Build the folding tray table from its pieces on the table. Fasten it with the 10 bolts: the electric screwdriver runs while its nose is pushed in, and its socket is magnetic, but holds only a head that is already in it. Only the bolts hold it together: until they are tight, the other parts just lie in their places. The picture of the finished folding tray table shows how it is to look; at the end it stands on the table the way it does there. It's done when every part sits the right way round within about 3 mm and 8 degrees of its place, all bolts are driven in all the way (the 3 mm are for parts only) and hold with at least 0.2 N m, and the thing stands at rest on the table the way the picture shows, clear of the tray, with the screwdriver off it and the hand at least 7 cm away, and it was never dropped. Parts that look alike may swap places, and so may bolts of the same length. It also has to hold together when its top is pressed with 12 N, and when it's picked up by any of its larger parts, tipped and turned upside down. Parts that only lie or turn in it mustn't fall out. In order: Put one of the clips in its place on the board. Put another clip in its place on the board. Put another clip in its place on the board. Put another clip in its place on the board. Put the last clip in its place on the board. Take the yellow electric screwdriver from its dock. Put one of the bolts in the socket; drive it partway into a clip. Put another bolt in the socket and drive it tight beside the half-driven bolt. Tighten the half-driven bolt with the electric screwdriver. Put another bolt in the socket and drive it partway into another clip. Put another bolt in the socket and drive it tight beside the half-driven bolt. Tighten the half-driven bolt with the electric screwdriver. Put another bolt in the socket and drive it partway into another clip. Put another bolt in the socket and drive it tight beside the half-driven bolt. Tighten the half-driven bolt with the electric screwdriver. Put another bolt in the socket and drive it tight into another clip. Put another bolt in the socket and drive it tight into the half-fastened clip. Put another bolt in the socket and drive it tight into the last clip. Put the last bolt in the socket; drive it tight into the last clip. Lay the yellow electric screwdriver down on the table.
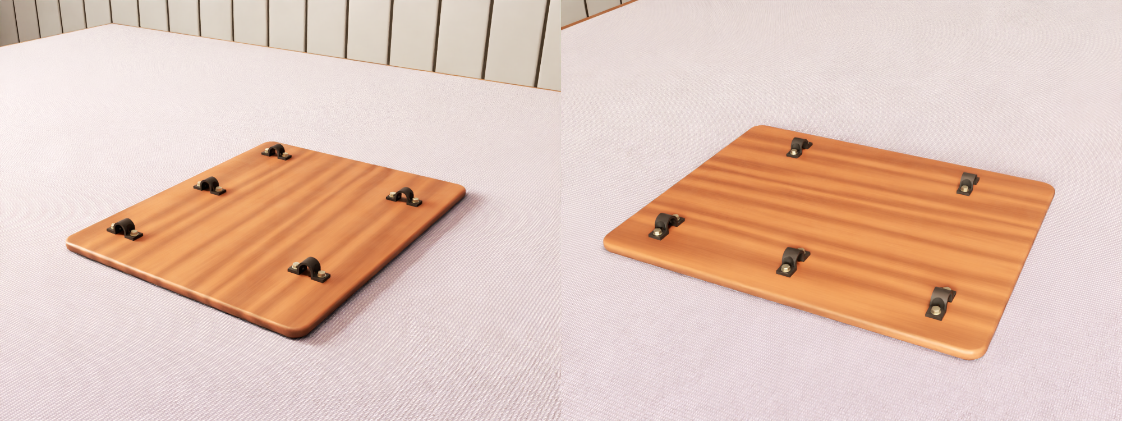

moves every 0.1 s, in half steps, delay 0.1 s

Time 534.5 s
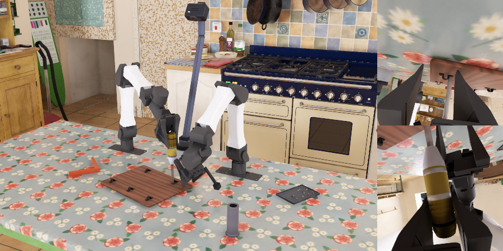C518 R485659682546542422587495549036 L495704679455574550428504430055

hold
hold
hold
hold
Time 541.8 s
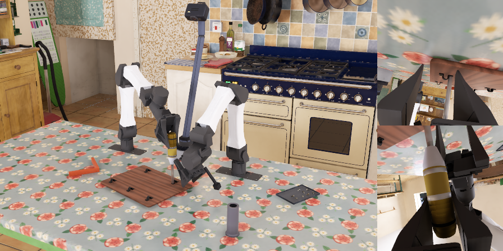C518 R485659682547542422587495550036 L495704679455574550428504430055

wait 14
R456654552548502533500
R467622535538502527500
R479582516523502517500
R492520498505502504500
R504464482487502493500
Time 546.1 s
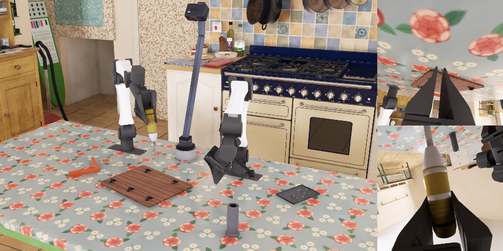C518 R463632684541526413591490540036 L526697664452585520461500408010

L615504481491456480500
L615504483493456479500
L617502480494454478500
L626502479496452477500
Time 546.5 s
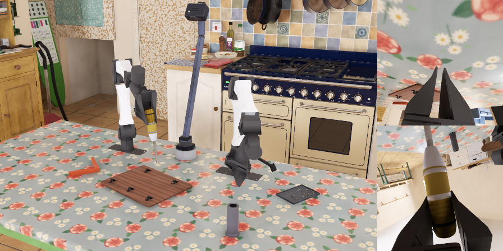C518 R463632684541526413591490540036 L551697659462592500494498400010

L626498487499454478500
L627494493499456478500
L625492498500458479500
L622492505503462480500
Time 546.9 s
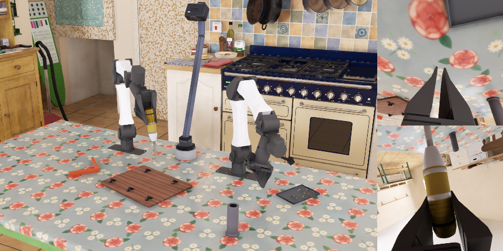C518 R463632684541526413591490540036 L572697658474596491520497402010

L622494514504464482500
L621496523504466482500
L611500529505468484500
L590508530504474486500
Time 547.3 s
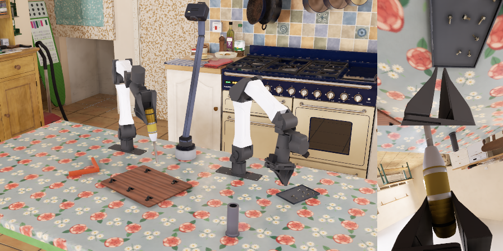C518 R463632684541526413591490540036 L594696661488599489543496410010

L559526524504482491500
L532540516504490495500
L513542511
L505532509504498500500
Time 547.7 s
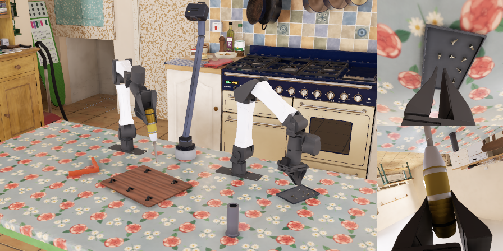C518 R463632684541526413591490540036 L606701666495599490554495416010

L504520507
hold
hold
hold
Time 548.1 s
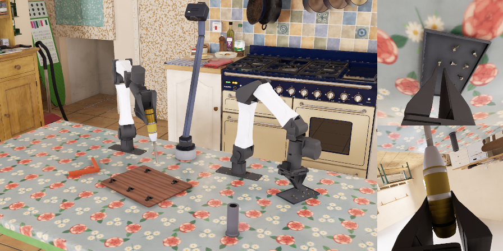C518 R463632684541526413591490540036 L606703666495599491555495416010

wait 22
L503508505502498499500
L504504503
L504500500499496498500
L507498496498494497500
L504502495499494498500
L500510500504496503500
L497516504505498504500
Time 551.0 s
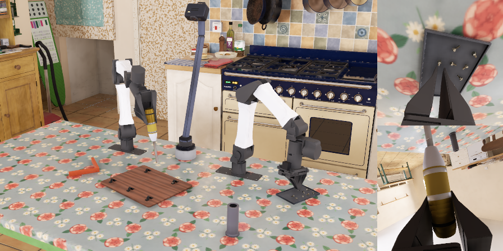C518 R463632684541526413591490540036 L606703666495599490556495417010

L497516504505500504500
L498512501504500503500
L497514502505500504500
hold
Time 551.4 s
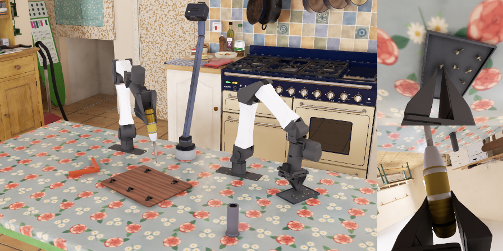C518 R463632684541526413591490540036 L605706666492599493557498418010

hold
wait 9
L498510501504500503489
hold
hold
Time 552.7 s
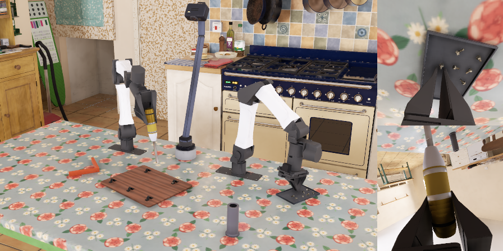C518 R463632684541526413591490540036 L605706667492599494557499418002

hold
hold
hold
hold
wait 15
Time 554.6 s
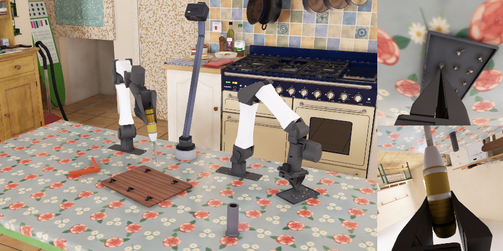C518 R463632684541526413591490540036 L605706667492599493557499418001

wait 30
R503412498 L501492497500500500500
L502468495499500498500
L498444488496498497500
R503414498 L491428480493494499500
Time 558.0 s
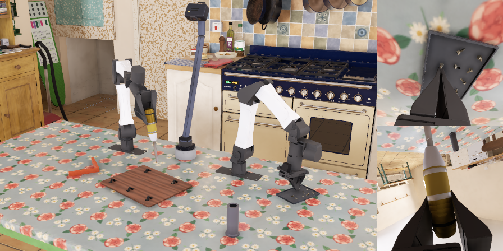C518 R463632684541526413591490540036 L605704667491599494557500418001

L469436469494486506500
R503414498 L443460461498478513500
R504414500 L418480452500470521500
R504412500471498484500 L406490447502464524500
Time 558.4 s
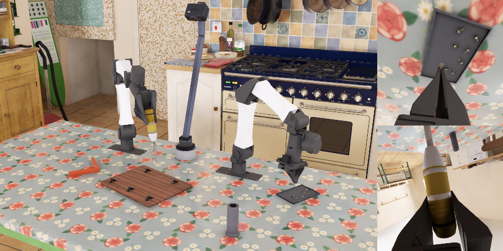C518 R463632684541526413591490540036 L600695662488599492564501423001

L396496451506462527500
R507412501 L390498456511462528500
L386500461514462529500
L382500461513464527500
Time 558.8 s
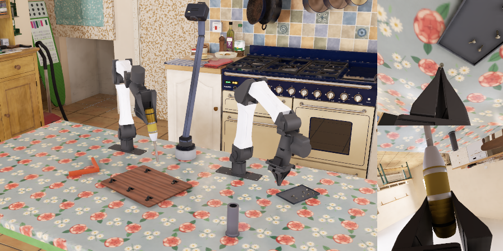C518 R464632685542525413591489540036 L578694651473596490581517444001

L376498471517464527500
L371498479522464527500
L371502490529466527500
L374504500533468525500
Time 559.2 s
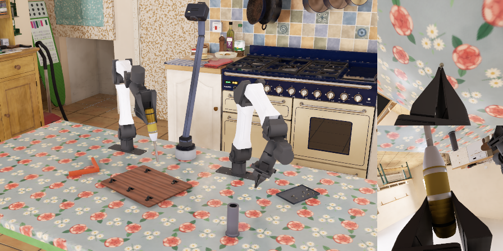C518 R464632684542525413591489540036 L557693647461592493587535466001

L371504508538468522500
L370506514540468521500
L369508521542470518500
L375508527547472515500
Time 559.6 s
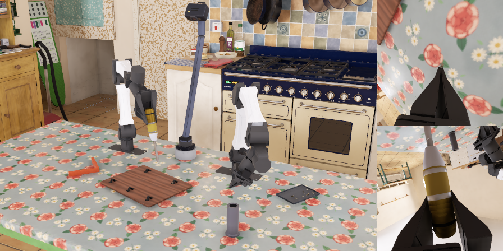C518 R464632684542525413591489540036 L529693649446584505584554500001

L374504532551472513500
L379502538552474510500
L385498544554476506500
L393494547556478501500
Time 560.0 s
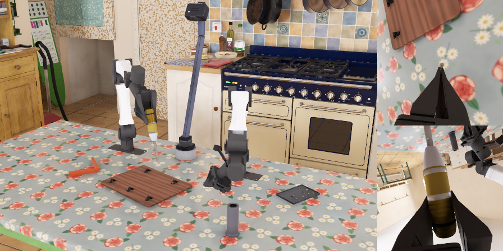C518 R464632684542525413591489540036 L505693655438576520577554533001

L399490553558478497500
L402486558559480494500
L408486561560482492500
L414486563559484487500
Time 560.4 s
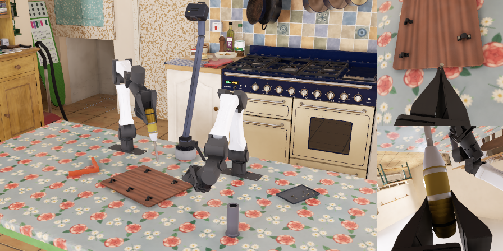C518 R464632684542525413591489540036 L488690663436567536572537559001

L421488563557488484500
L429490558550490483500
L447488544534494490500
L464480530515496498500
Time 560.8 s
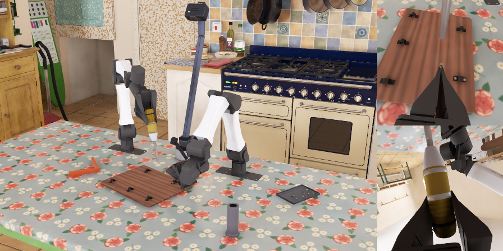C518 R464632684542525413591489540036 L472687675438557553568505573001

L479482519
L486486515
L489486513
hold
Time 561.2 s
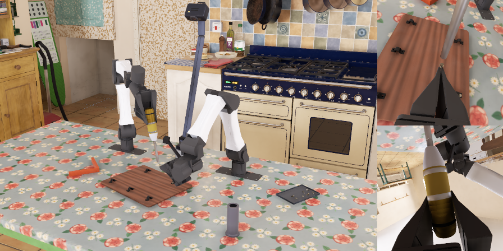C518 R464632684542525413591489540036 L467685679438555556567498575001

L495488507
hold
hold
hold
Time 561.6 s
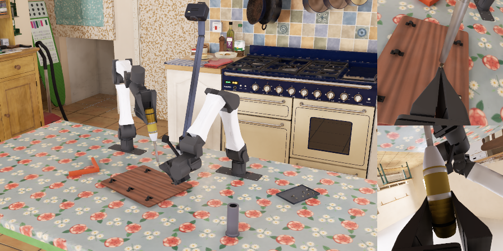C518 R464632684542525413591489540036 L467685680438555556567498575001

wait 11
L497492504
L497496502501500502500
L495502503503500498500
L493506504507498496500
L494510501507498496500
L496502500506498499500
L496492500505500504500
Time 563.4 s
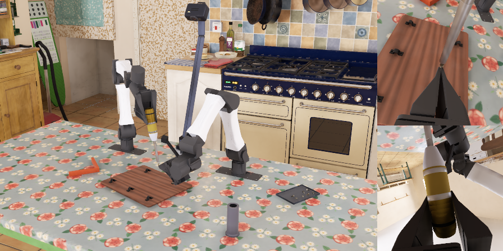C518 R464632684542525413591489540036 L466685680439555557566495575001

L494488501505500504500
L494488501505500504500
L495488498506500506500
R504412500 L494488501506500506500
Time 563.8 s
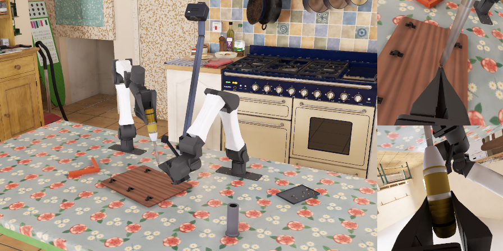C518 R464632684542525413591489540036 L466684680438553558566495575001

L494490501
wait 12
R504416500 L496490500
R505448502482498492500 L491476500506500510500
R504492503496498497500 L487456501508500518500
R502534508511498503500 L483434503512500525500
R501574513523498508500 L480412502517500534500
R499590514529498511500 L479402503517500539500
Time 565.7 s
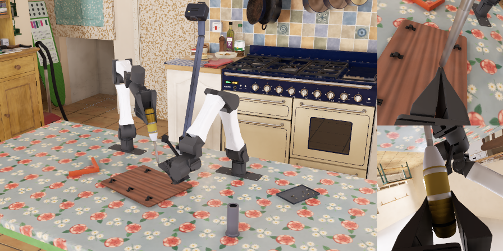C518 R464633685542526413591489541036 L466683680437551558566496575001

R499596514530498513500 L479402503
R499568510521498509500 L482420501513500532500
R498528501508500502500 L487444501508500523500
R501488497495500498500 L490466499505500513500
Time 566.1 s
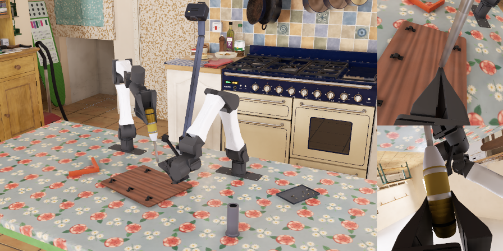C518 R464633685542526413591489541036 L466683680436550558566496575001

R504452495483500494500 L495484498503500505500
R502442495480500493500 L496490500502500503500
R502442495479500491500 L496490500
hold
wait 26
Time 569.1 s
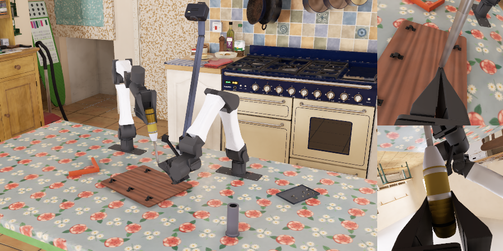C518 R464632685542525413591489540036 L466683680437551558566496575001

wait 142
L496490500502500503514
L496490500502500503509
hold
hold
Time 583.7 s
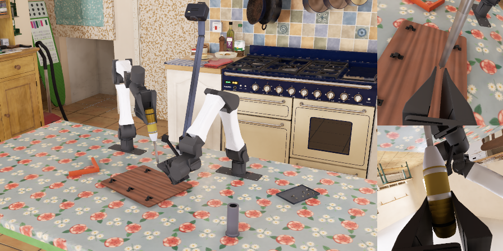C518 R464632685542525413591489540036 L466683680437551558566496575010

hold
hold
hold
hold
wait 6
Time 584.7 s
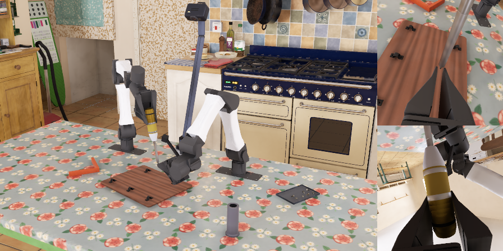C518 R464632685542525413591489540036 L466683680437551558566496575010

hold
hold
hold
hold
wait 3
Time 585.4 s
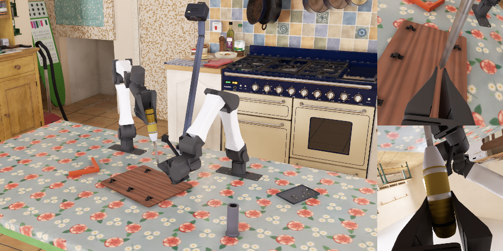C518 R464632685542525413591489540036 L466683680437551558566496575010

L497490499
hold
hold
hold
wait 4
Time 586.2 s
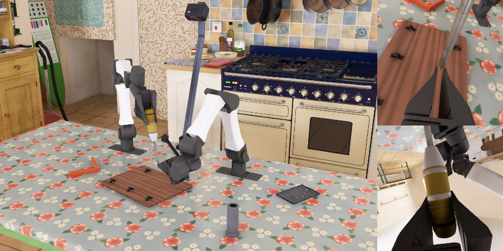C518 R464632685542525413591489540036 L466683680437551558566496575010

hold
R503436494 L500496496
R503428494476500490500 L506506490503498501500
R503420494 L512516484500500500500
R499416489 L522522478494506501500
R501414477474502491500 L527520483477514508505
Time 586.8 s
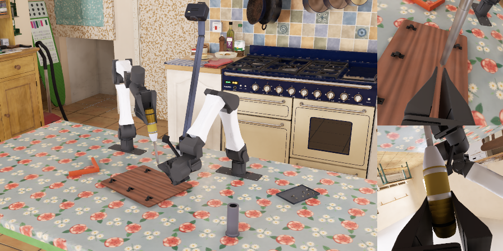C518 R463633684542526413591489540036 L467684679436551558566497575010

R499414454475506493500 L523510496457526517500
R498424432477508497500 L520508507445536524504
R499436418478510498500 L520510512440540527500
R500448410481510499500 L518510511437542526505
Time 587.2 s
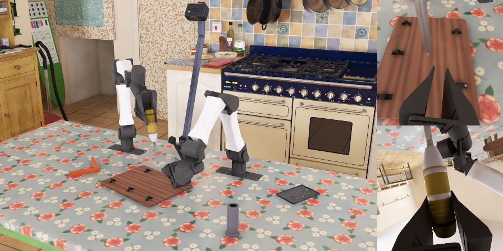C518 R463632679539527412592490538036 L472688678440558555576519562019

R501454408481510499500 L518512508435544527500
R499458409482510501500 L516510500436544525504
R497462410482510501500 L514504492436546525500
R496462411481510499500 L513496486435546523505
